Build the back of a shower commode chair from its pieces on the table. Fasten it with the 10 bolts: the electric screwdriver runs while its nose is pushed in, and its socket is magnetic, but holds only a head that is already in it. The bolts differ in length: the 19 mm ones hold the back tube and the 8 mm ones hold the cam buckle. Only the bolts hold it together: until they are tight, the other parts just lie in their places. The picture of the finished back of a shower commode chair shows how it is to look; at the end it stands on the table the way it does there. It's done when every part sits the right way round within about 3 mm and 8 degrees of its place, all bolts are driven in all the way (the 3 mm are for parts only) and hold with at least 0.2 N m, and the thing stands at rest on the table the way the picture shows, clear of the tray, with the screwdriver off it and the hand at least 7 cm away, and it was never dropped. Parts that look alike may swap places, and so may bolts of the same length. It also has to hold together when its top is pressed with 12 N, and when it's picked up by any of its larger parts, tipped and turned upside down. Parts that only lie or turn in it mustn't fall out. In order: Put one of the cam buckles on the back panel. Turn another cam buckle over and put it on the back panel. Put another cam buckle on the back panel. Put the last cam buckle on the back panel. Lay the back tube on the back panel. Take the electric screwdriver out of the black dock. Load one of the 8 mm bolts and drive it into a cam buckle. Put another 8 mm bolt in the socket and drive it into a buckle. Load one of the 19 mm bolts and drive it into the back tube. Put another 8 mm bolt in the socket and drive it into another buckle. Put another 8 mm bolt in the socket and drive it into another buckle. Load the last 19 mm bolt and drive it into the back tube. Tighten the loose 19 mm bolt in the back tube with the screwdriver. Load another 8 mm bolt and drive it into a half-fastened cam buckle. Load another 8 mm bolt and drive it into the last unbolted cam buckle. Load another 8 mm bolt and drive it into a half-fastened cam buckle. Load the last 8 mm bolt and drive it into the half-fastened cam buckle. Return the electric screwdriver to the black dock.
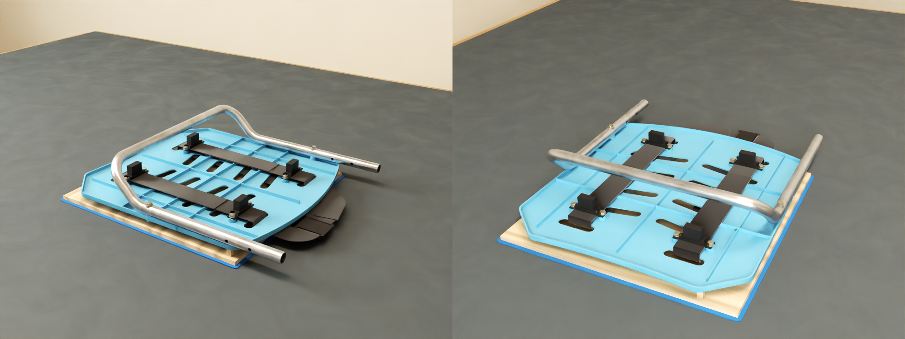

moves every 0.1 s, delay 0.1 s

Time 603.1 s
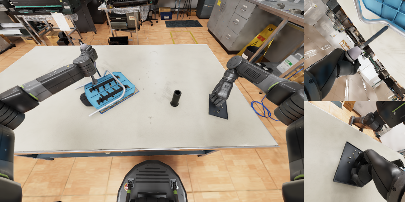C554 R594625337494600502450499413000t518536606i519558608m507544574r490540566l479539559e608562287 L398580393415510552447487416000t536438604i520465571m505466571r491471566l479472565e385564283

hold
Ri499501501 Lm500489484
hold
hold
hold
Lr498486488
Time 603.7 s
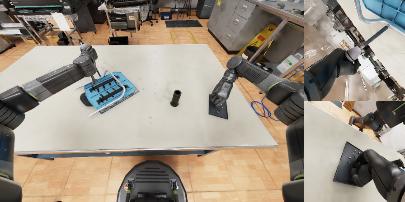C554 R594625337494600502450499413000t518536606i518558608m507544574r490540566l479539559e608562287 L398580393415510552447487416000t536438604i520465571m505466571r491471566l479472565e385564283

Ll499488481
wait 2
Rt499500500
Ri499502501
Lr499486488
Lm501489484
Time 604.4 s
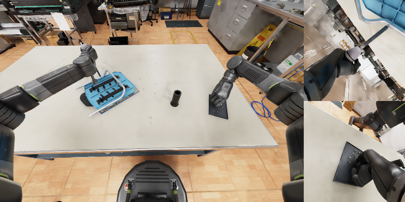C554 R594625337494600502450499413000t517536606i518558608m507544574r490540566l479539559e608562286 L398580393415510552447487416000t536438604i520465571m505466571r491471567l479472566e385564283

Rt501500500
hold
hold
hold
Lm500489484
Lr498486488
hold
hold
hold
Lm499489484
Rt500499501
hold
Ri499501502
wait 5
Lm500489484
Rt500503499i500496500
Rt500504500i501495500
Ri501495500
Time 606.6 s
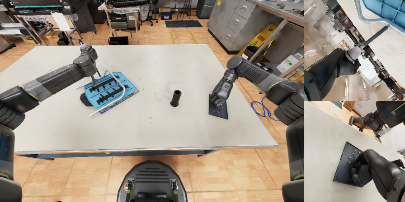C554 R594625337494600502450499413000t518537606i519556608m507544574r490540566l479539559e609562287 L398580393415510552447487416000t536438604i520465571m505466571r491471567l479472566e385564283

Rt500503500i501496500
R500497499t500503500
R500498499t500499500i500499500
R500496499t500501498i500498498m500500499r500500499l500500499
R500494499t500503497i500496497m500500497r500500497l500500497
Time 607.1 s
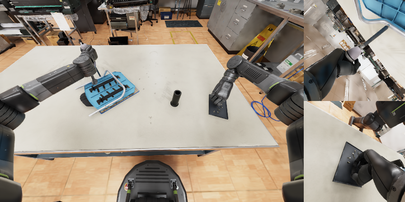C554 R594624337494600502450499413000t518539607i519552608m507544574r490540566l479539559e609562286 L398580393415510552447487416000t536438604i520465571m505466571r491471567l479472566e385564283

R500491499
Rm500500497r500500497l501500497
Rm500500497r500500497
Rm500500497l501501498
Rm500500497r500500497l500501498 Lm501489484
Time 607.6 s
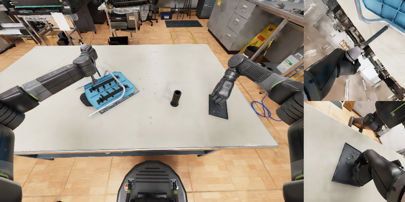C554 R594622337494600502450499413000t517539606i519552608m507544570r490540562l479539555e609561286 L398580393415510552447487416000t536438604i520465571m505466571r491471567l479472566e385564283

Rm500500497
Ri501496498m500500497r500501498l500501498
Rl500501499
Rr500501499
Rr499501499 Lm500489484l500487481
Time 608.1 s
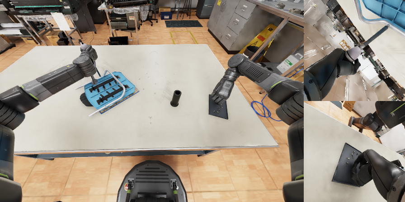C554 R594622337494600502450499413000t517539606i519552608m507544565r490541558l479541553e609561286 L398580393415510552447487416000t536438604i520465571m506466571r491471567l479472566e385564283

hold
hold
hold
Rt501504499 Ll499488481
Lm499489484
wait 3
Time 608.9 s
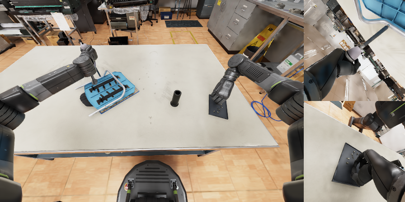C554 R594622337494600502450499413000t518540606i519552608m507544565r490542558l479541553e609561286 L398580393415510552447487416000t536438604i520465571m505466571r491471567l479472566e385564283

Ll499488481
hold
hold
hold
hold
Lm500489484
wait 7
R500497499501501501500 L500495499
R500494499502501502500 L500490498500501499500
R496485496503501503500 L501482497500503498500
R488475492504501505500 L504474495500505497500
R479465487505501506500 L516472490499507496500
R473460484505501507500 L531472482499510494500l498488481
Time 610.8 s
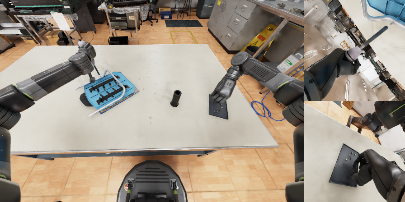C554 R592618336491599505449500414000t518540606i519552608m507544565r490542558l479541553e612559283 L399575392417511555444488418000t536438604i520465572m505466571r491471567l479472566e384562281

R470458482504501507500 L544475476498512493500e493488495
R468459480504502507500i500495497 L549478474498513493500
R465462480504502507500e512489486 L551480476498513493500
R460465480506502508500t500503499 L553483479497515491500l499488481
R456474481506502510500 L554486483497517490500m501489484
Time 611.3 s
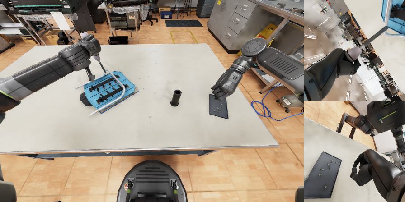C554 R577599329481597514447502415000t518540607i519552608m507544565r490542558l479541553e621554274 L418564383430519569429492430000t536438604i520465572m505466571r491471567l478472565e380557279

R452482482507502512500 L556489487497519490500
R449490485508502513500 L556492489497520490500l500487481e506496507
R447496488509503513500 L555496490497520490500
R445499491509503514500e500506499 L554500487497520489500
R444502494510503514500 L554504484497519489500m500489484l499488481
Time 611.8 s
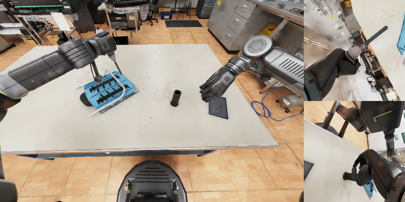C554 R554591322466590526444503417000t518539607i519552608m507544565r490542558l479541553e624554270 L444561378457531585411502454000t536438604i520465572m506466571r491471567l479472566e382556282

R444504497510502514500 L551507478497517491500
R445508499510502514500 L548509470498515492500
R446514499509503514500e491517510 L544511463498513493500
R448522498509503513500 L540511460498511494500m499489484
R451527496509502512500 L538511459498510495500e504510503
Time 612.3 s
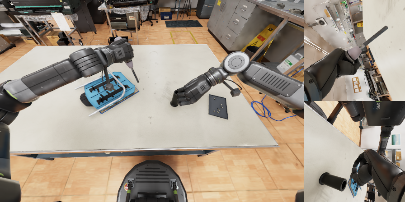C554 R525595322448574542439502421000t518540607i519552608m507544565r490542558l479541553e620562274 L471566365488539591403515481000t536438604i520465572m506466571r491470567l479472566e385562284

R454531496508502511500i501495496 L538512458498510495500
R459530496507502510500 L536514461498510495500
R467525496506502508500e488520507 L531516467499508496500
R477518496505501505500 L523517476499505497500
R489509497 L515516484l498488482
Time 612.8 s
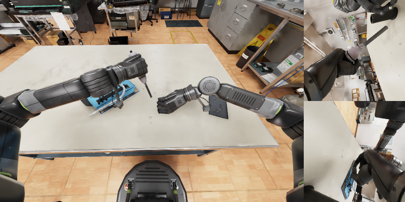C554 R506607320439561551437501423000t518540607i519552608m507544565r490542558l479541553e614571278 L488573348504540591402522495000t536438604i520465572m505466571r491470567l479472566e389569285

L507511492
L503505496499501500500
R500499500
Lm500489484
L500499499l499488481
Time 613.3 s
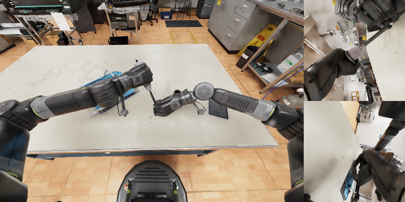C554 R504608320438559552436502423000t518540607i519552608m507544565r490542558l479541553e614572278 L491577345506541591403522496000t536438604i520465572m505466571r491470567l478472566e390572285

hold
hold
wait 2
Ll500487481
Rt500502499
hold
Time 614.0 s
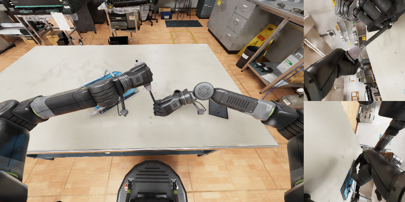C554 R504608320438559552436502423000t518540607i519552608m507544565r490542558l479541553e614572278 L491577345506541591403522496000t536438604i520465572m505466571r491470567l479471566e390572285

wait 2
Ll499488481
hold
L500499498m501489484
L500502497
L501503497
R500498499 L501504497
L501502497
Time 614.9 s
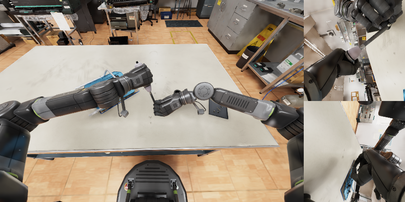C554 R504608320438559552436502423000t518540606i519552608m507544565r490542558l479541553e614572278 L491578345506541591403522497000t536438604i520465572m506466571r491470567l479472566e390573285

L501502497m500489484
L501501498
L501501498
hold
Lm499489484l498488481
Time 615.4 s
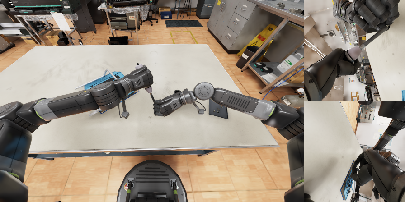C554 R504608320438559552436502423000t518539607i519551607m507544565r490542558l479541553e614572278 L492580344506541591403522496000t536438604i520465572m506466571r491470567l479472566e391574285

hold
Ri501496497 Li502490484
R500499499
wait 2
R499500499t500504498i500498500 L500498499l499488481
hold
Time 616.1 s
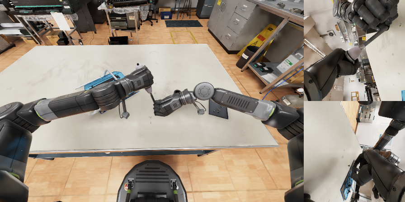C554 R504608320438559552436502423000t518540606i520550606m507544565r490542558l479541553e614572278 L492580344506541591403522497000t536438604i520465572m505466571r491470567l478472565e391574285

Ri500497499 Lm500489484
R500499499t500504498
Ri501496498
Rt501510494i502491494m500500501r500500501 Ll500487481
Rt503517489i504485489 L500499499
Rt503521485i504482485m500501499r500501499 L500502500498500500500
Rr500501498l500500499 L501506502495501499500i501490483
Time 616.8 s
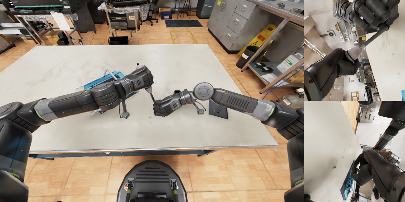C554 R504608320438559552436502423000t518541606i519550607m507544565r490542558l479541553e614572278 L492580344506541591403522496000t536438604i520465572m505466571r491470567l479471566e391574285

Rt504521484m500501498r500501498l500501499 L501509503494501498500
Rt503520485i504482486 L502510502493502497500l499488481
L502510500
Rt503520486 L503507498
Rt503519487i504484487 L503505497498500499500
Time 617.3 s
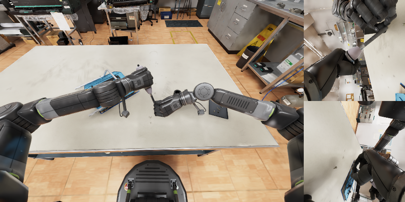C554 R504609320439559552436502423000t518541606i520550607m507545563r490543557l478542551e614572278 L492584346509547588403524497000t535438604i519465572m505466571r491470567l479472566e390574285

Rt502517488i503485489 Lm501489484
Rm500500501l500499500
Rt502518488 Li502490483
Ri503485488
Ll499488481
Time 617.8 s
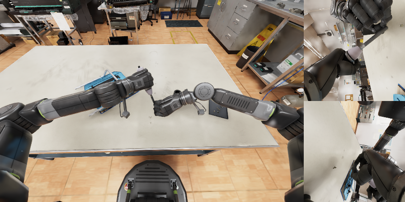C554 R504608320438559552436502423000t518542606i520550608m507545564r490543557l478541551e614572278 L493586346509548587403524497000t535438604i520465572m506466571r491470567l479472566e391575285

Rt502516489i503486489r500500501l501500501
Rm500499500 Lm500489484
Ri503485489
Rt502515490i503487490m500499501r500499501 L500495498
Rt501507494i501495495m499499505r500500502l500500502 L499491499
Rt500498499i499504499m500498506r500497504l500499503 L498487500499499499500
Rt500494500i499507500m500500507r500497505l501498506 L498486499500499499500
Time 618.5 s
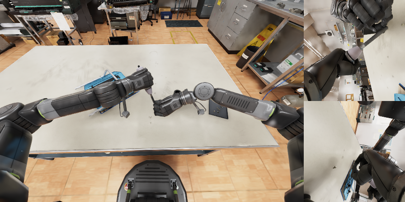C554 R504608320438559552436502423000t518542605i519551606m506543568r490542560l478541554e614572278 L492584346509547588403524497000t535438604i520465572m506466571r491470567l479472566e390574285

Ri499507502r500499506l500498505 L497487498500498500500
Rm499501503l500499504 L496487497501497501500m499489484
Rm499500502r500500502 L494486497500493503500
Rr500500501 L492485497499488505500
Rm500500501 L490484496497483508500e516486518
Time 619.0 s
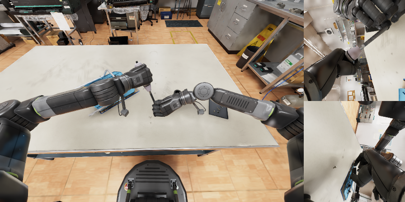C554 R504608320439559552436502423000t518536606i518558608m506543574r490540566l479539560e614572278 L490579346500546589403521489000t535438604i520465572m505466571r491470567l479472566e391572287

L488482494497480509500
L488481493497479509500
L489482492497479508500
L491486494498483507500m500489484
L495491496498490504500
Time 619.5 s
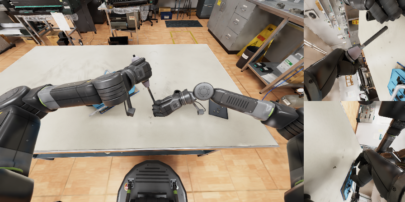C554 R504608320438559552436502423000t518536606i518558608m506543574r490540566l479539560e614572278 L484572343470547583408508462000t535438604i520465572m505466571r491470566l479472566e400566295

hold
hold
L499499499500499500500
hold
hold
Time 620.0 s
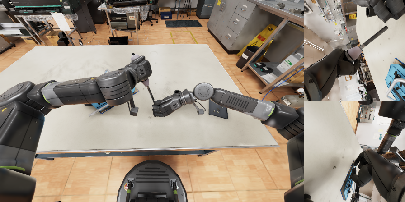C554 R504608320438559552436502423000t518536606i518558608m506543574r490540566l479539560e614572278 L483571343463547580410506456000t535438604i520465572m505466571r491470566l479472566e404564297

hold
hold
Lm501489484
hold
hold
hold
hold
Ll498488481
Lm500489484
hold
Ll499488481
hold
hold
hold
hold
hold
Lm499489484
hold
hold
Ll500488481
Li502490483
hold
Lm500489484
hold
hold
Ll499488481
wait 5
Lm501489484
hold
hold
hold
hold
R500498501498503500500 L494494498500500500500
R499496505494508499500 L485488498501499502500m500489484
R499494510489515498500 L471481498502497505500
R497491513485521498500 L458477497503495507500e471481484
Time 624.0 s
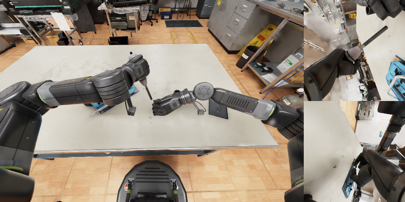C554 R504608322444563553430497429000t518536606i518558608m506543574r490540566l479539560e614571279 L478568343461544581411504455000t536438604i520465572m506466571r491470566l479472566e400562296

R498492515482525497500 L449478496504495508500
R497492516481526497500 L444483496505494509500
R498493518481526497500e492473515 L449491496504495509500
R498494518481526497500 L457496497504495508500
R499495518481526497500 L473499497m499489484
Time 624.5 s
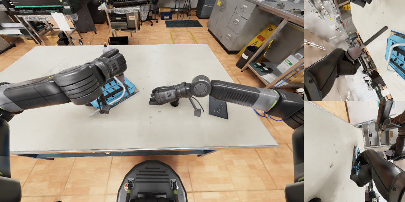C554 R505605330469581549407485466000t518536606i518558608m506543574r490540566l479539560e611559285 L454561341449532580415495448000t536438604i520465572m506466571r491470566l479472566e384557283

R500496518481526497500 L488499498501498502500
R500497519481526497500
R500499519481526497500 L501499499
R499500519481526497500e482487514
R499501519482526497500
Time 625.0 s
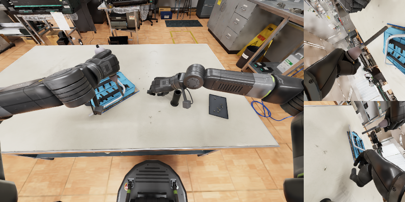C554 R505606338491595530402487511000t518536606i518558608m506543574r490540566l479539560e604552291 L451561341447530579416494446000t536438604i520465572m505466571r491470566l479472566e382557280

R500502519482526497500
R501504519481526497500 Lm500489484l498488481
R501503517483524498500
R500502514487519498500
R500501508492513498500
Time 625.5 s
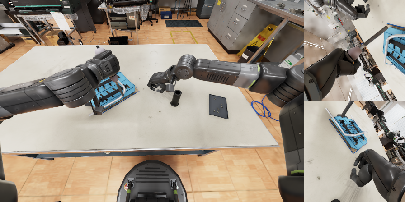C554 R505608345501600503414500550000t518536606i518558608m506543574r490540566l479539560e596549297 L451561341447530579416494446000t536438604i520465572m505466571r491470566l478472565e382557280

R500500503496506499500 Ll500488481
R501499500 Ll499488481
hold
hold
hold
Li501490483m501489484
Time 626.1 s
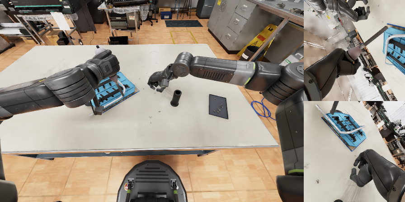C554 R505608346502600499416502555000t518536606i518558608m506543574r490540566l479539560e594549297 L451561341447530579416494446000t536437603i520465572m506466571r491470566l478472565e382557280

hold
hold
hold
Lt499497498
hold
Lm500489484l500488481
Li502490483
hold
hold
hold
hold
Ll499488481
hold
hold
Lm499489484
hold
hold
hold
hold
hold
Lm500489484
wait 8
Lm501489484
hold
hold
hold
hold
Lm500489484
hold
hold
hold
Ll498488481
hold
hold
hold
Lm499489484
Ll499488481
hold
hold
hold
hold
Lm500489484
Ll500487481
hold
hold
hold
Ll499488481
hold
hold
hold
Li501490482m501489484
hold
hold
hold
hold
hold
hold
Lm500489485l498488481
Li502490483
hold
hold
R500499497500496500500
R500498494500489500500e501501500 Ll500488481
R500499491501479501500 Lm499489484l499488481e499497500
R501499488501471501500 Ll500488481
R501499486501466501500 Ll499488481
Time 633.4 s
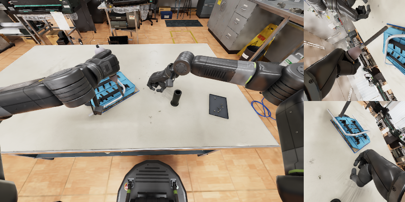C554 R505608344502600500406502534000t518536606i518558608m506543574r490540566l479539560e595550297 L451561341447530579416494446000t536437603i520465572m505466571r491470566l479472565e382556280

R500499484500464501500
R499500484500464501500
R499500484500464501500
R500501485501464502500e483510507
R500502485501463502500 Lm500489484
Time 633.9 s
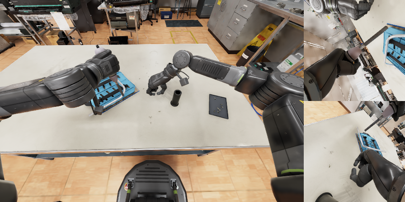C554 R505608337499600501403500477000t518536606i518558608m506543574r490540566l479539560e590558299 L451561341447530579416494446000t536437603i520465572m505466571r491470566l479472565e382556280

R500503485501464501500
R500504485500464501500
R500505486501464501500
R500506485501464501500e473502509
R500506485501464500500
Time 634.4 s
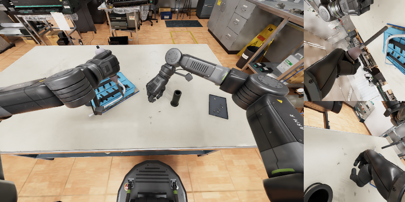C554 R505611332496600501428498431000t518536606i518558608m506543574r490540566l479539560e582561302 L451562341447530579416494446000t536437603i520465572m505466571r491470566l479472565e382557280

R500506485501464500500
R500507485500465501500 Lm501489485
R500508485500464501500e474501505
R500508485501464501500
R500509485501464501500
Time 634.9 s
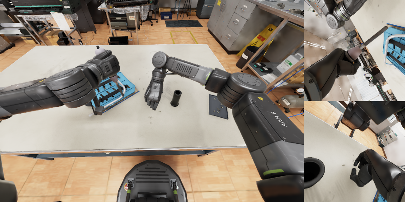C554 R504615325494600500484499401000t518536606i518558608m506543574r490540566l479539560e568562306 L451562341447530579416494446000t536437603i520465572m506466571r491470566l479472565e382557280

R500511487501471500500
R500514491500481500500
R501512496500491500500
Lm500489484
hold
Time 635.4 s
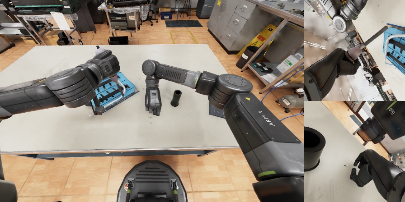C554 R504620321494600498513499401000t518536606i518558608m506543574r490540566l479539560e563564306 L451562341447530579416494446000t536437603i520465572m506466571r491470566l479472565e382557280

hold
hold
hold
hold
Lm499489484
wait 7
Lm500489485
hold
hold
hold
hold
hold
Lm501489484
hold
hold
hold
hold
hold
hold
Lm500489484
hold
hold
hold
hold
hold
Lm499489485
hold
hold
hold
hold
hold
hold
Lm500489484
hold
hold
hold
hold
hold
hold
Lm501489484l500487481
hold
hold
hold
hold
Ll499488481
hold
Lm500489485
Ll499488481
hold
hold
Lm499489484
hold
hold
hold
hold
hold
Ll498488481
hold
Lm500489485
hold
hold
hold
Ll499488481
hold
hold
Lm501489484
hold
Ll500487481
hold
hold
hold
R503500499500499500500
R509502499 Lm500489484l499488481
R514505500500498500500
R517506501501497500500e511499499
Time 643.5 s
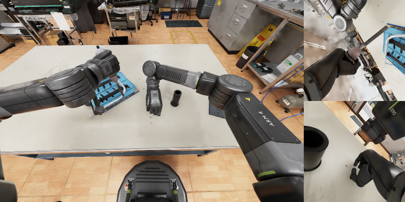C554 R507621321494600498514499401000t518536606i518558608m506543574r490540566l479539560e565565306 L451562341447530579416494446000t536437603i520465571m506466571r491470566l479472566e382557280

R515506501
R510505500
R504505499
R501505498 Lm499489485
R501504499
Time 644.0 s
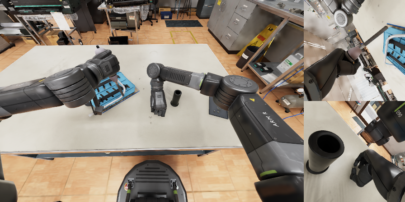C554 R510624322494600499517500401000t518536606i518558608m506543574r490540566l479539560e567565305 L451561341447530579416494446000t536437603i520465572m506466571r491470566l479472566e382556280

R501503499
Ll499488481
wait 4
Lm500489484
hold
hold
Ll498488482
Rt500503500i500496500
Rt500504500i500495500
hold
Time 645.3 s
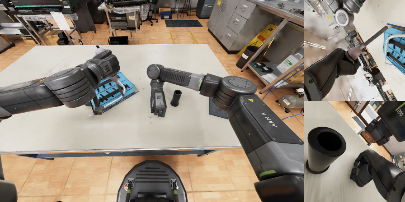C554 R510625322494600499517500401000t518537606i519556608m506543574r490540566l479539560e567566305 L451561341447530579416494446000t536437603i520465572m505466571r491470566l478472565e382557280

R501500499t500503500i501495500
Rt500503500 Lm501489484l500488481
Rt500503500
R501500500t500501499i500499499m500500499r500500499l500500499
R501498500t500503497i500497497m500500497r500500497l501500497
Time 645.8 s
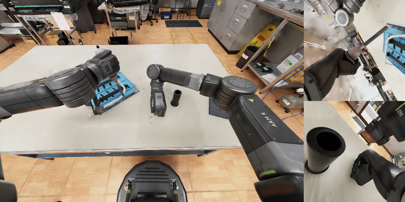C554 R510625322494600499517500401000t518540607i519553608m506543574r490540566l479539560e567566305 L451561341447530579416494446000t536437603i520465571m506466571r491470566l479472565e382557281

R501496500 Ll499488481
R501493499i501496498m500500497r500500497l501501497
R501492499m500500497r500500497l500500497
Rm500500497l500500498 Lm500489484
Rm500500497r500500497l500500498
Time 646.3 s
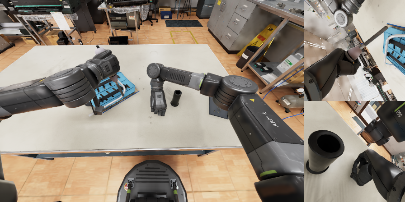C554 R510623322494600499517500401000t518540606i519553608m506544570r490540561l479539555e567565305 L451561341447530579416494446000t536437603i520465571m506466571r491470566l479472565e382556280

Rm500500497l500501498
Rm500500497r500501498
Rl500501499
Rm500501498r500501499l500501499 Lm499489485
Rr500501499
Rr500501499
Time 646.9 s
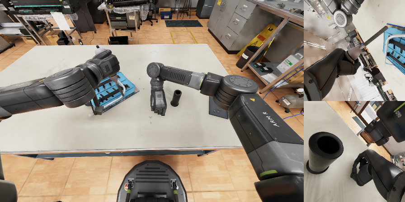C554 R510623322494600499517500401000t518540606i520552608m506544564r490541558l478541552e567565305 L451561341447530579416494446000t536437603i520465572m505466571r491470566l479472565e382556280

Rr500501499
Rt501504499
hold
Lm500489484
hold
R501498499
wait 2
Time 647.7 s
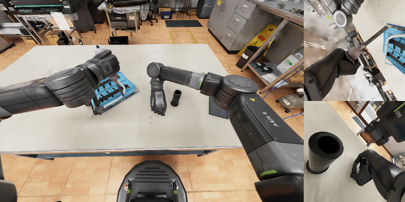C554 R510623322494600499517500401000t518540606i519553608m506545564r490542557l478541552e567565305 L451561341447530579416494446000t536437603i520465572m505466571r491470566l479472565e382556280

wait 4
Lm501489484
Ri500496497
hold
hold
hold
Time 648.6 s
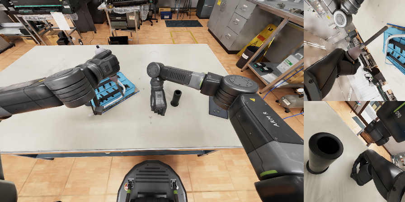C554 R510623322494600499517500401000t518540606i519553608m506545564r490542557l478541552e567565305 L451561341447530579416494446000t536437603i520465571m506466571r491470566l479472565e382556280

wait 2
R501497499500500501500 L503497504500501499500m500489485
R501494499500501502500 L506497512499504497500
R501490498502506507500 L512496522499507495500
R500487498504512513500 L518496530499511494500
R500486497506518519500e546502488 L526497531499514492500
